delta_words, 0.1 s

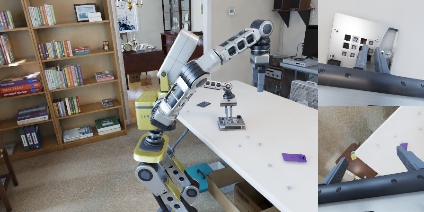R 363 303 923, 1 100 0, 19 0 98, 110. L 443 748 1591, -4 89 -46, -99 1 11, 17. Base. Camera 1580, -3 37 93, 100 8 0

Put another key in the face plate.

R right 0 L left 1 down 2 tipaway 0 close 4 B500500500
